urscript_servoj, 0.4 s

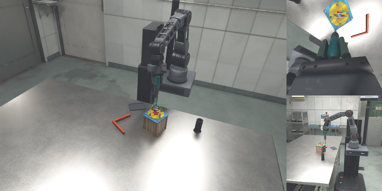R joints 101 9 105 12 60 116, 12 -427 298, 15 -15 -98, -68 -74 1, 30. Torso joints 480. Base. Camera 270 -1441 872, -27 80 -54, 94 35 5
servoj([1.7575, 0.1555, 1.8402, 0.2084, 1.0417, 2.0309])
rq_move(173)
set_torso([0.480])
set_base([0.000, 0.000, 0.0000])

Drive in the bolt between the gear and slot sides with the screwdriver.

servoj([1.7579, 0.1655, 1.8537, 0.2118, 1.0176, 2.0247])
rq_move(255)
